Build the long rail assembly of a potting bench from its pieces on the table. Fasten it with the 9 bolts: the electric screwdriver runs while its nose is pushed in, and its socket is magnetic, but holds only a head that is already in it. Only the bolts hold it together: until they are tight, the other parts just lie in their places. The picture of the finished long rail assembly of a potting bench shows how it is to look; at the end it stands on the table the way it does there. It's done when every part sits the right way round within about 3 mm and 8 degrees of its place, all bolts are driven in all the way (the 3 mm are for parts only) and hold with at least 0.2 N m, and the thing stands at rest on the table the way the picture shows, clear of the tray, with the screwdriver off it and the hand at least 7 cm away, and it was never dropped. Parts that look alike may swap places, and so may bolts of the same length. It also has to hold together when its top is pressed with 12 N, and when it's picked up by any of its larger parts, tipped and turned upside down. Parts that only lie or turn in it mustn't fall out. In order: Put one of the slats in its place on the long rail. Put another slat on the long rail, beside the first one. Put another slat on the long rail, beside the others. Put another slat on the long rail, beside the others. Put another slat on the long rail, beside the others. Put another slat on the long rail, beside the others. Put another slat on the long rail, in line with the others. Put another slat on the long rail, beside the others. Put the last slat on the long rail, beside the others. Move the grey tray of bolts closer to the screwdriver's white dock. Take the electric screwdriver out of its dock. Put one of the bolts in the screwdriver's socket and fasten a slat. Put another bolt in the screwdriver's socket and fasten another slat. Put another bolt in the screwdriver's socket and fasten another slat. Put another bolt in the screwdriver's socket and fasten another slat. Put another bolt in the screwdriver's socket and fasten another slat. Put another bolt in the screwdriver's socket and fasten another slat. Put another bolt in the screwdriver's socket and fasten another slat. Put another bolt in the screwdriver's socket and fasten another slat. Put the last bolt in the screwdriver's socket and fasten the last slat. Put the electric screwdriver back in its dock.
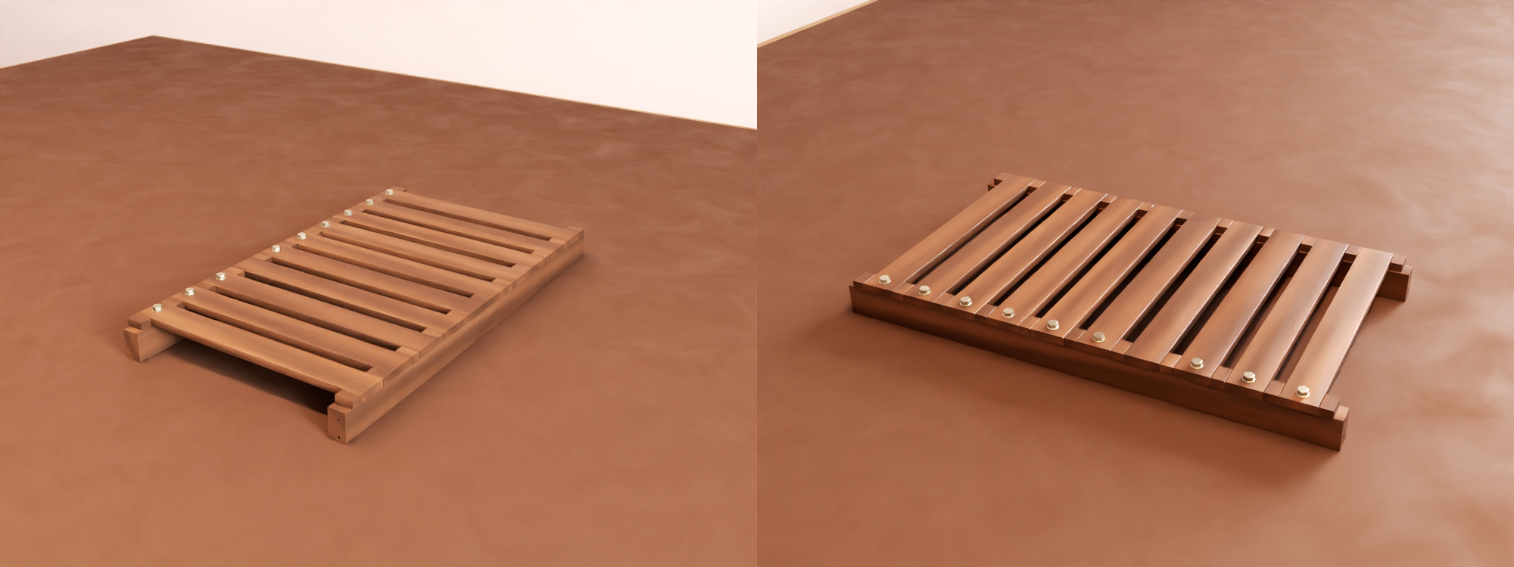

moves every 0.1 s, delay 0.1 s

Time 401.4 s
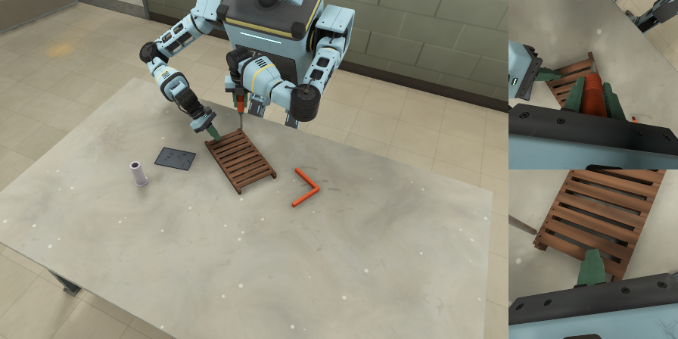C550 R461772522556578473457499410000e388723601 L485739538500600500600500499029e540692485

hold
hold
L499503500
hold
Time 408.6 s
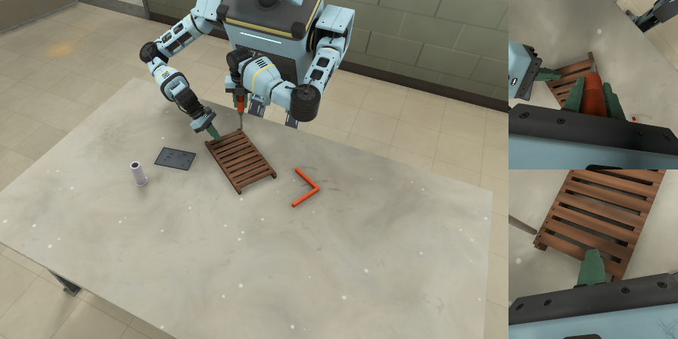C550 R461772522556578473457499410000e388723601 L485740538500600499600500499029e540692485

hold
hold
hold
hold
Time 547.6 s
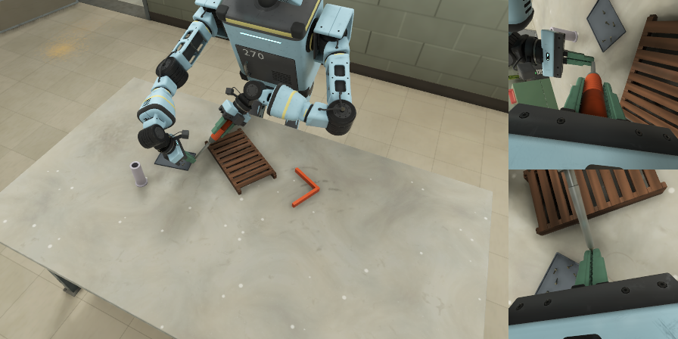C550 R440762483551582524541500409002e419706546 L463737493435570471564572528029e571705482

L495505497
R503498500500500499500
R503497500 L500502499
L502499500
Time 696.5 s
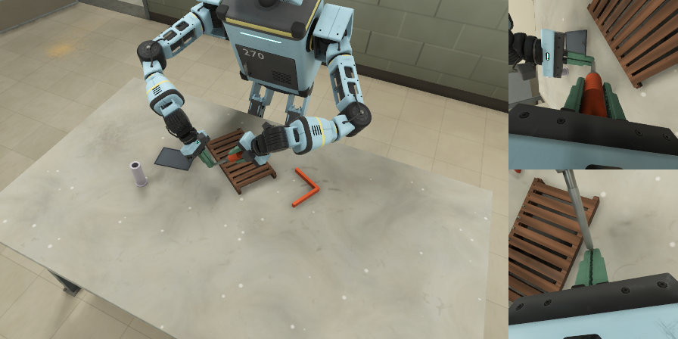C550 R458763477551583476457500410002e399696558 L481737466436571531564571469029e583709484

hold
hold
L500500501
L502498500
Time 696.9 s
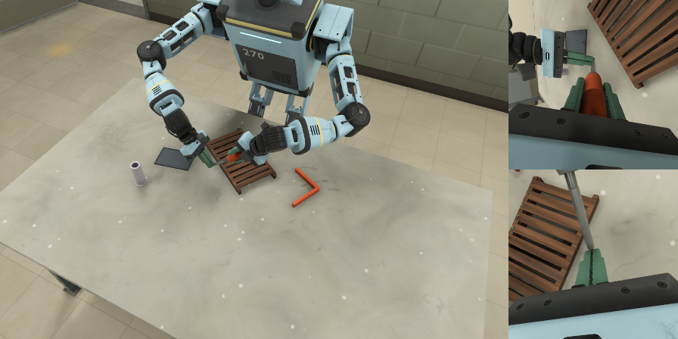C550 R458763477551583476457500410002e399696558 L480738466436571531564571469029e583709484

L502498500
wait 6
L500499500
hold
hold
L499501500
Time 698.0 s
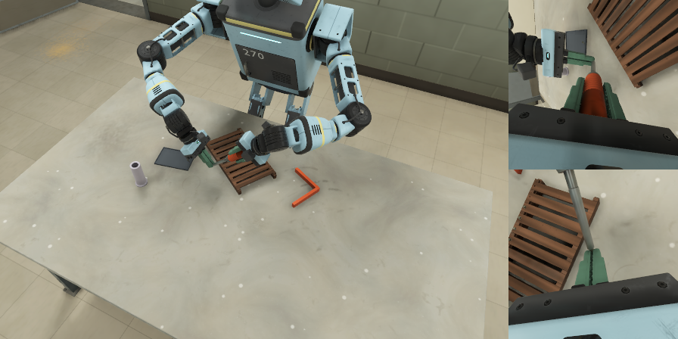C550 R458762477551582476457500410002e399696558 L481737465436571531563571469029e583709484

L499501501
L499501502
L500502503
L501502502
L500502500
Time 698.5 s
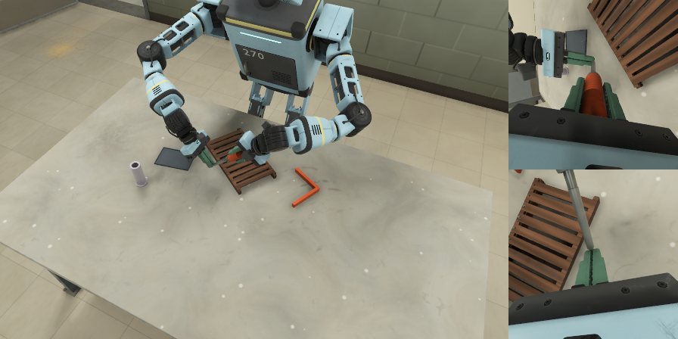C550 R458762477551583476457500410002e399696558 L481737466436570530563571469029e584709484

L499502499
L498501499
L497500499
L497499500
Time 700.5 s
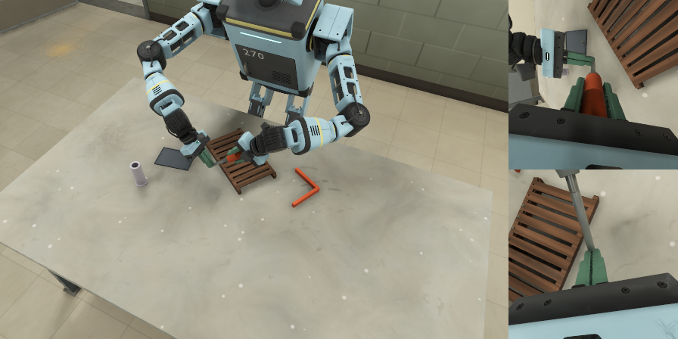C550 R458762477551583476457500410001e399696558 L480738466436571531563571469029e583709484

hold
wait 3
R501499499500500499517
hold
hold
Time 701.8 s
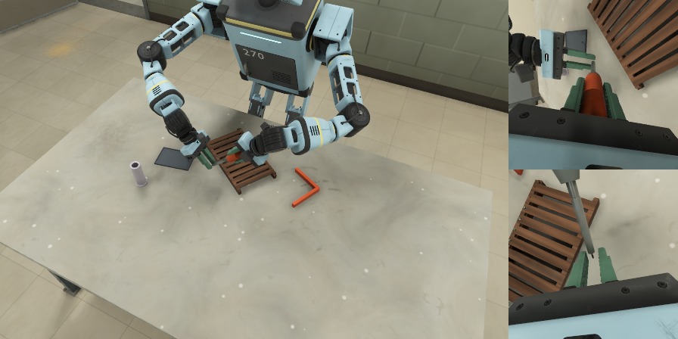C550 R458762476552582476457501410018e400696558 L480738466436571531563571469029e582710484

L506493498
L511491500499500497500
L518490504497500493500
L524490511494500488500
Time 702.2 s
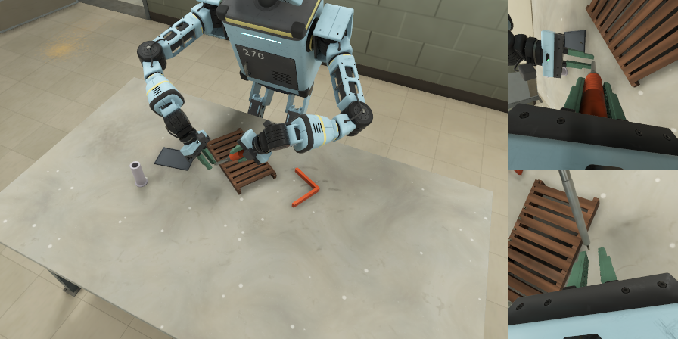C550 R458762476552582476457501410018e400696558 L485735466440575529567567468029e586707484

L531490518491500482500
R502500500 L535492524488500476500
R505500500 L537494528487500473500
R512501498e505497494 L537496528488500473500e499475494
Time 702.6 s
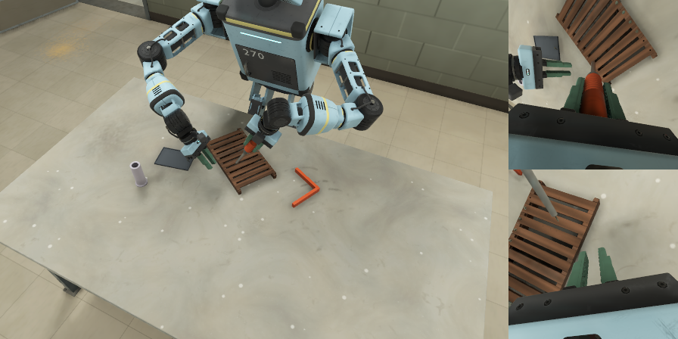C550 R459762476552582476457501410018e400696558 L497732474463592517582540460029e590699482

R522502496499499499500 L534499524489500476500
R533503495499500499482 L528502519491500481500
R542505494499500499500 L519505514494500487500
R546506494499500498500e523504482 L511506508497500492500
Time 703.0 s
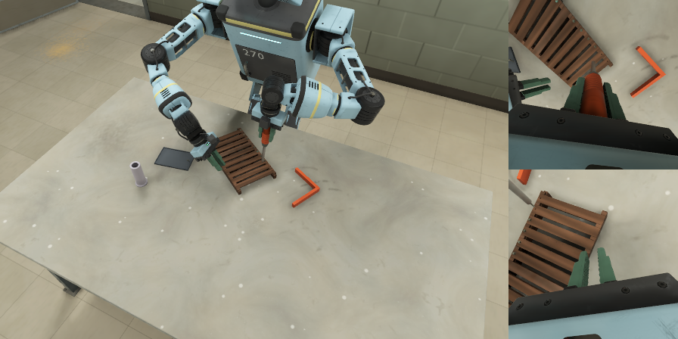C550 R473763474553581475457500410001e406697552 L511732485496600501590504457029e589691480

R543508495499500498500 L504505504
R535509495499500498500 L501502501
R525511496
R515511497 L500500500
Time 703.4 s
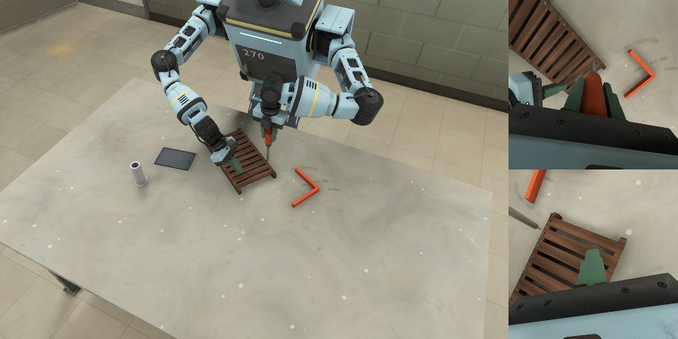C550 R488768472555579474457501410000e415700546 L512734486499600500590501457029e588691480

R507509499
R502506500499500500500
hold
R499501501
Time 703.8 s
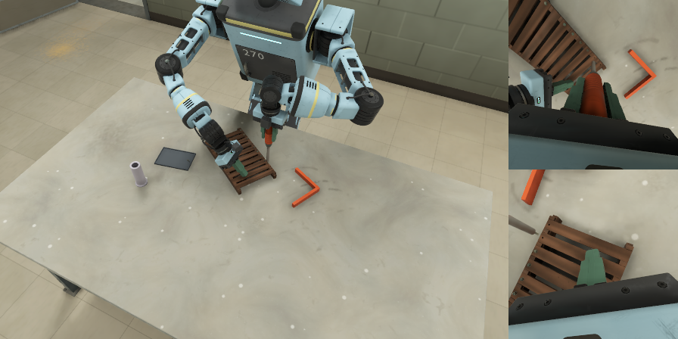C550 R490770472555579474457500410000e417702546 L512734486499600500590501457029e588691480

hold
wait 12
R500501500
R500503500
R500504500
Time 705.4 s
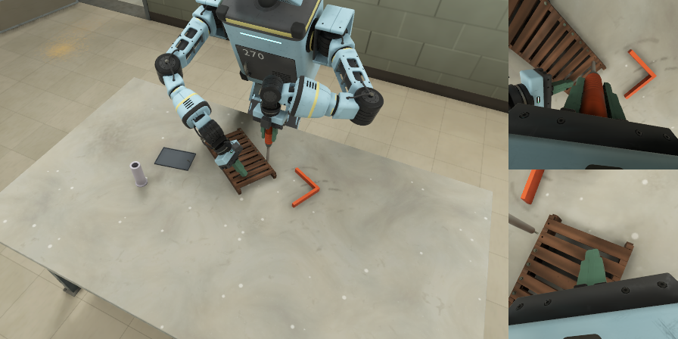C550 R490771472555579474457500410000e417703546 L512734486499600500590501457029e588691480

R500504500
R500504500
R500504500
R500505500
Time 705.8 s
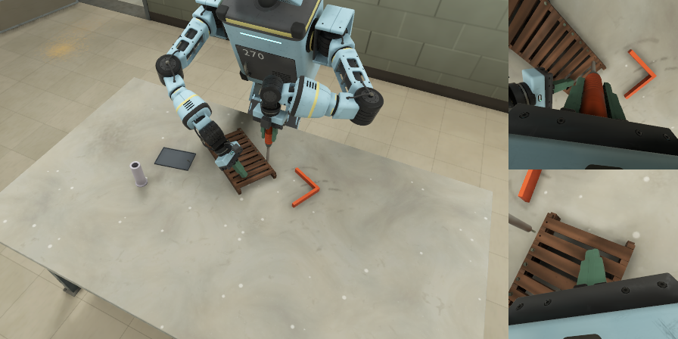C550 R490772472555579474457500410000e417704546 L512734486499600500590501457029e588691480

hold
hold
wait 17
L500501500
L501503501
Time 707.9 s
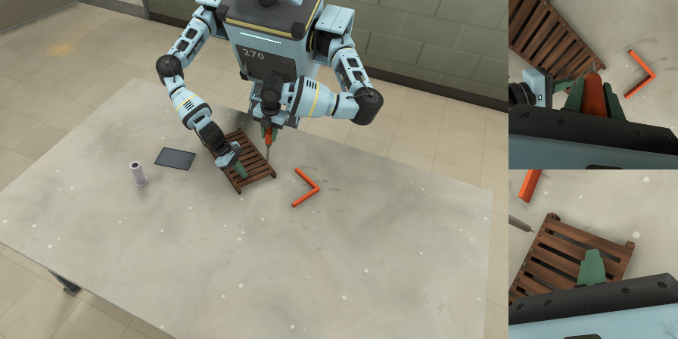C550 R490772472555579474457500410000e417704546 L512734486499600500590501457029e588691480

L502506502
L503509503
L503510502
L502508501
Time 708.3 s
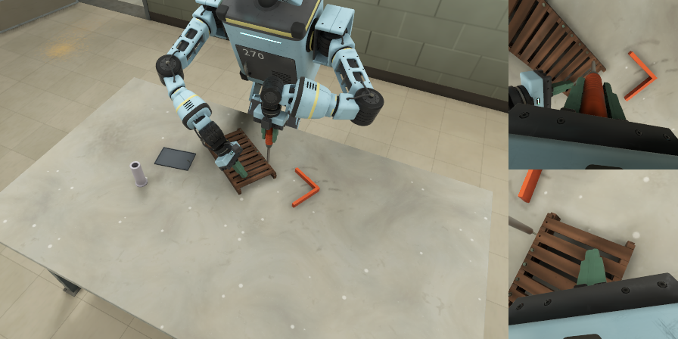C550 R490772472555579474457500410000e417704546 L513737487499600500590501457029e590693481

L501505500
L500502499
L500501499
hold
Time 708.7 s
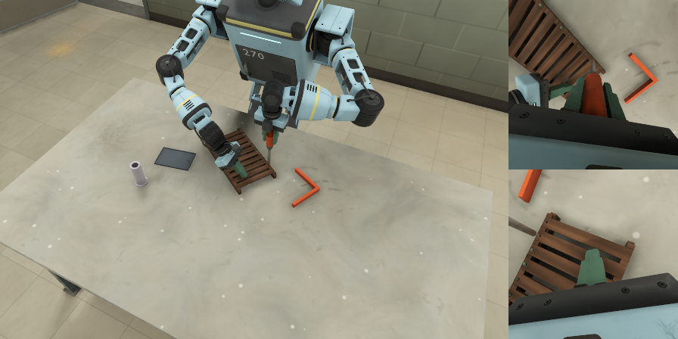C550 R490772472555579474457500410000e417704546 L514739487499600500590501457029e590694481

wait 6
L499502499
L498502498
L498502497
L498501496
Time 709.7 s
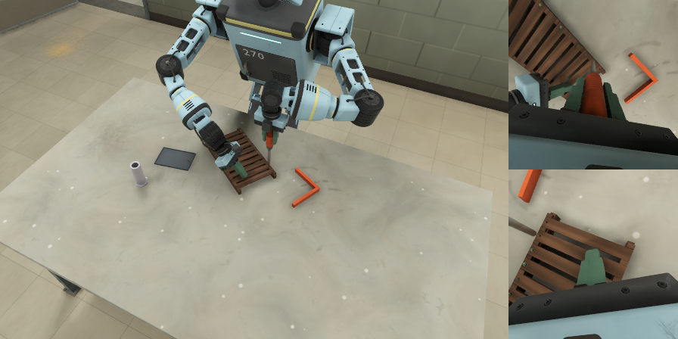C550 R490772472555579473457500410000e417704546 L513739487500600501590500457029e589694481

L498501496
hold
L499500499499500500500
L501500501
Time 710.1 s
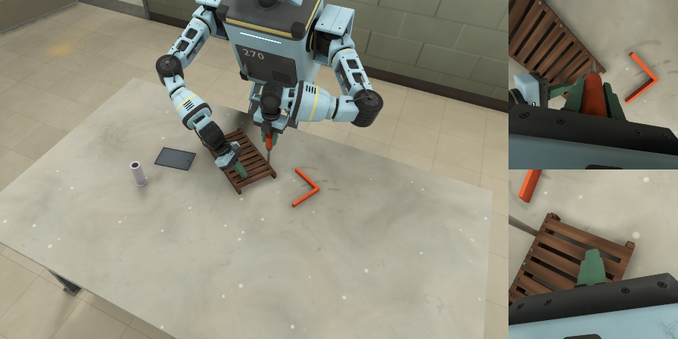C550 R490772472555579473457500410000e417704546 L513739486500600501590501457029e589694481

L502500502
hold
hold
hold
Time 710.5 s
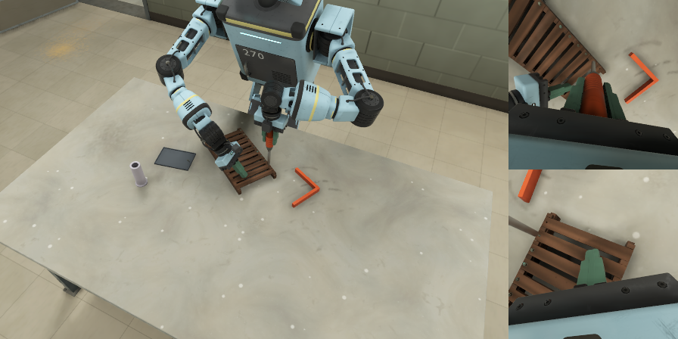C550 R490772472555579474457500410000e417704546 L513739487499600500590500457029e590694481

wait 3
L500502499
L500504500
L500505500
L500504500
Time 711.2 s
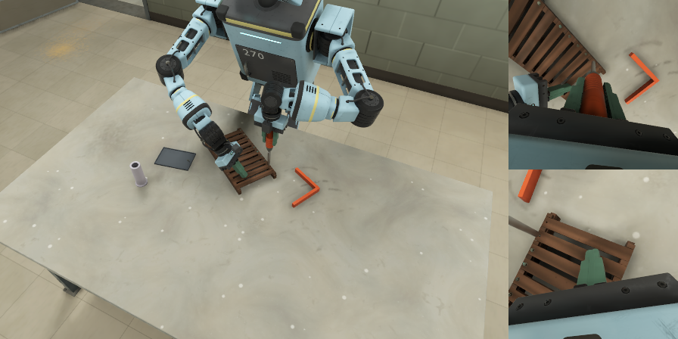C550 R490772472555579473457500410000e417704546 L513741487499600500590501457029e590695481

L501505499
hold
L501504499
L500504500
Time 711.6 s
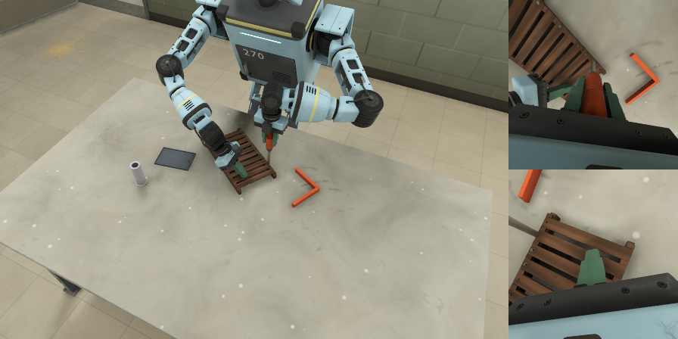C550 R490772472555579473457500410000e417704546 L513741487499600500590501457029e590695481

hold
hold
L501504499
L501505499
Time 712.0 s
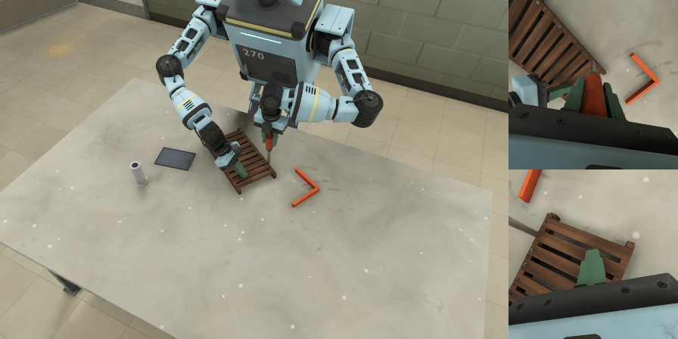C550 R490772472555579473457500410000e417704546 L513741487499600500590500457029e590695481

hold
hold
hold
hold
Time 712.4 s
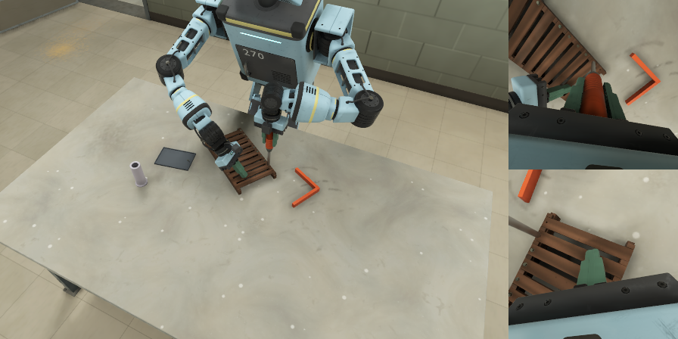C550 R490772472555579473457500410000e417704546 L513742487499600500590501457029e590695481

hold
hold
L501505500
hold
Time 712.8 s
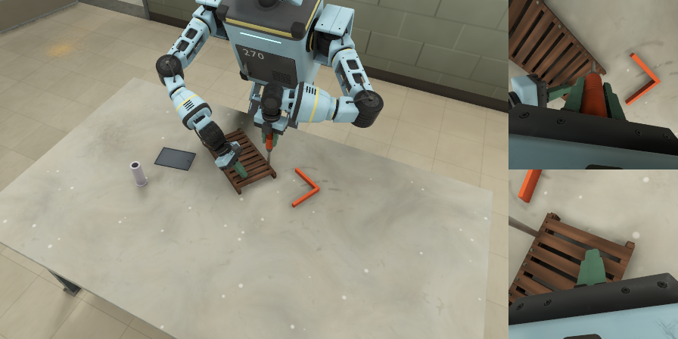C550 R490772472555579473457500410000e417704546 L513742487499600500590501457029e590695481

hold
hold
hold
hold
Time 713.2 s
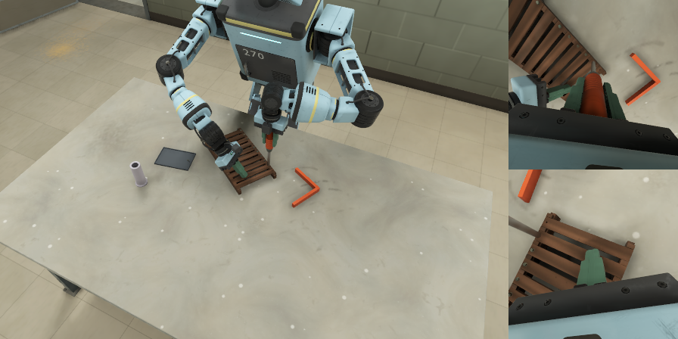C550 R490772472555579473457500410000e417704546 L513742487499600500590501457029e590695481

L500505499
hold
hold
L501504500
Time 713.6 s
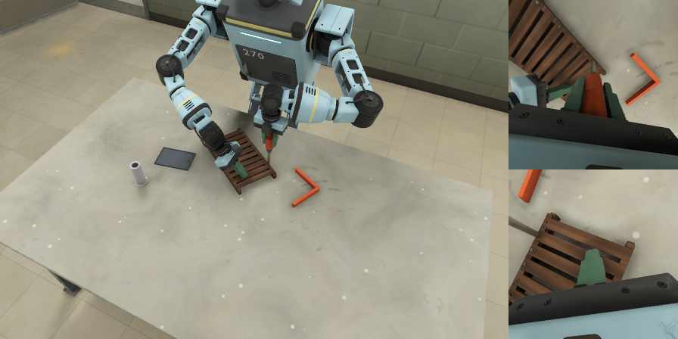C550 R490772472555579473457500410000e417704546 L513742487499600500590501457029e590696481

hold
hold
hold
L501505499
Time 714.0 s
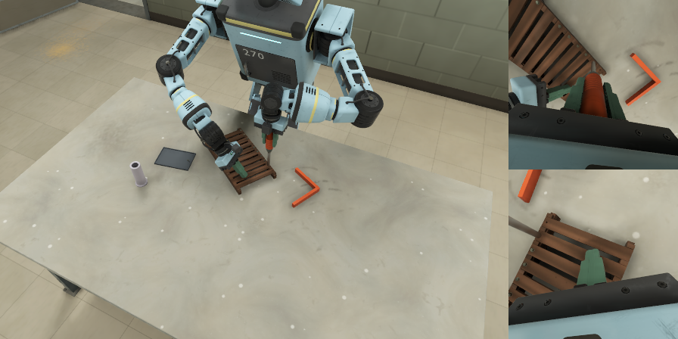C550 R490772472555579473457500410000e417704546 L513742487499600500590501457029e590696481

hold
hold
hold
hold
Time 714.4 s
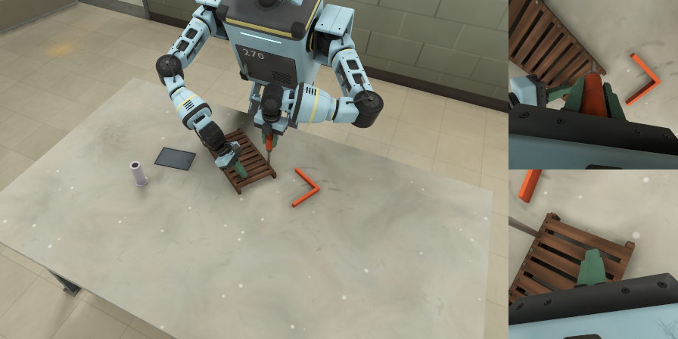C550 R490772472555579473457500410000e417704546 L513742487499600500590501457029e590696481

hold
hold
L500505500
hold
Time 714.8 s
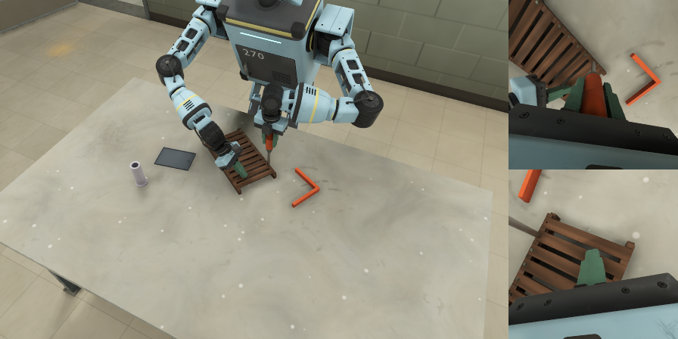C550 R490772472555579473457500410000e417704546 L513742487499600500590501457029e590696481

hold
L501504499
hold
hold
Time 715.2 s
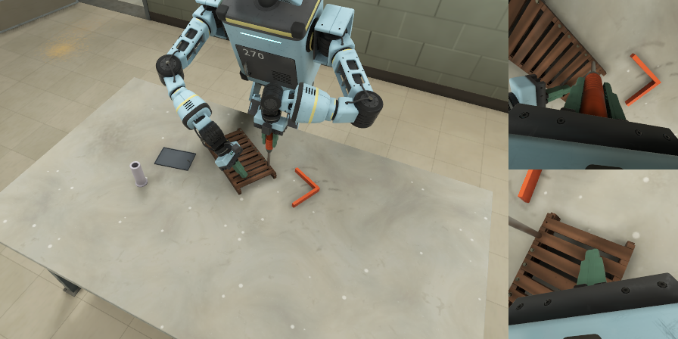C550 R490772472555579473457500410000e417704546 L513743487499600500590501457029e590696481

hold
hold
Le497529507
hold
R500506500
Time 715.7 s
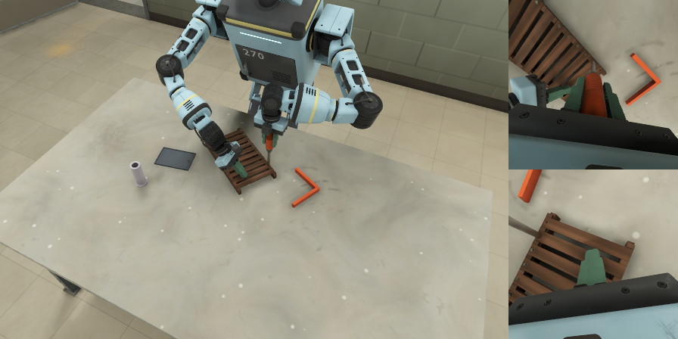C550 R490772472555579473457500410000e418704546 L513743487499600500590500457029e589703483

L501502499
L501500499
L501496499
L500492499e500490497
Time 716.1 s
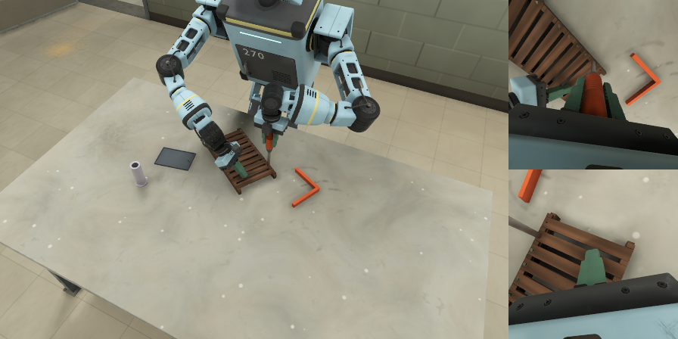C550 R490772472555579473457500410000e418704546 L513742487499600500590501457029e589702483

L500487499e500484495
R500504500500500501514 L500484500
R499500501500499501510 L500487500e500486497
R497496501499497502500 L500489499
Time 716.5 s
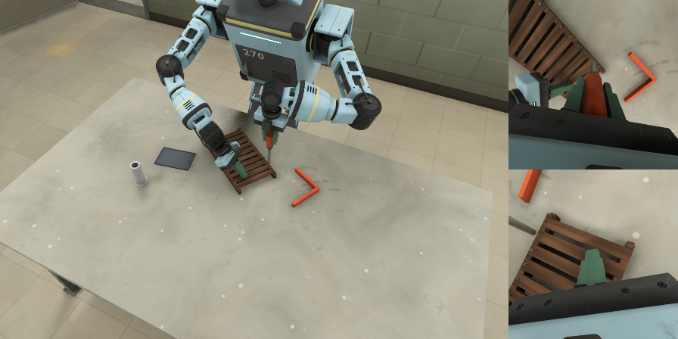C550 R490772472555579473457499410008e417704546 L513737487500600500590500457029e589696481

R493490503496493504500 L500491500e501487498
R488488505493487507500 L500494501
R482492508490479511500 L499496500
R477497509488473515500 L500498500
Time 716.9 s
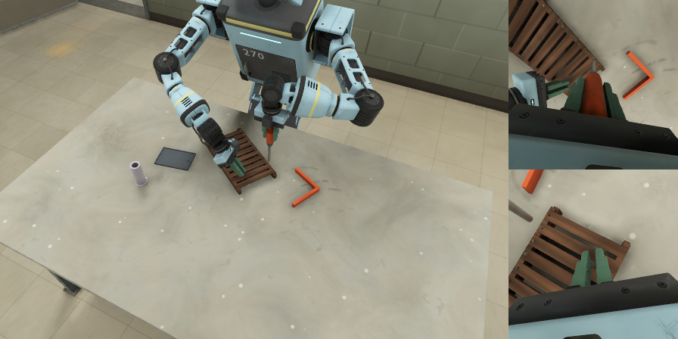C550 R486768474552582476472489405010e414700547 L513734487500600500590500457029e589693481

R474499510486468516500 L500498500
R473501512486466517500e489489505 L500497500
R473503513487465517500
R473502513488464516500 L500497501
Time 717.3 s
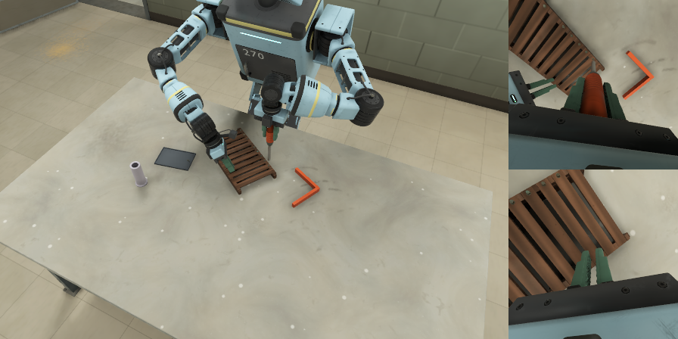C550 R476768478544588480517470406010e410697549 L513733487500600500590500457029e589692481

R473503512490464515500 L500498501
R472501511491463515500e491489504 L500497500
R473502512492462514500 L500498500
R472502512493462513500 L500498500
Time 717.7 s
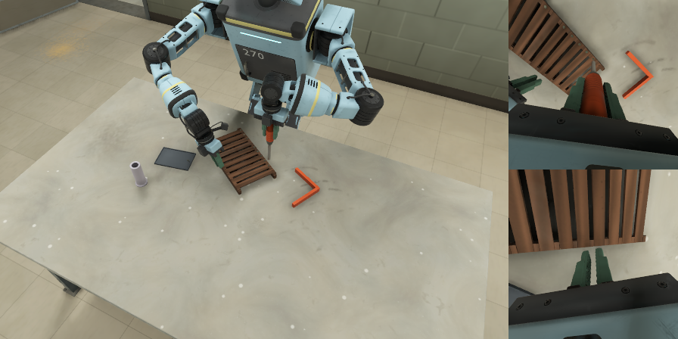C550 R464769483532594486569467436010e405693551 L513732487500600500590500457029e589692481

R471502513494462513500e492492506 L500497500
R470502513495462513500 L500497500
R471502511496461512500
R472503512498460511500e494494505 L500498500
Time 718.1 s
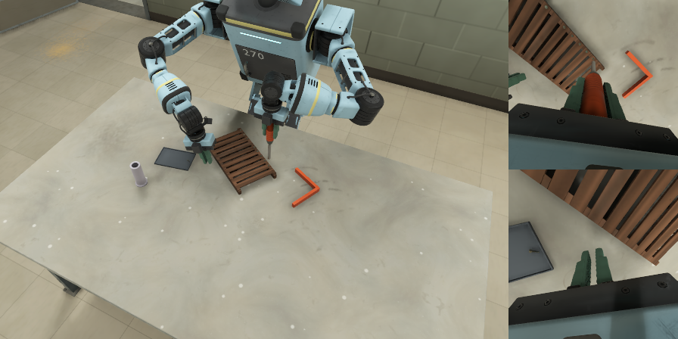C550 R450770489518598492598482495010e401689555 L513731487500600500590500457029e589692480

R472502512499460511500 L500497500
R473501511500462510500 L500497500
R476501510501466508500 L500498500
R481500508501472507500e497493502 L500498500
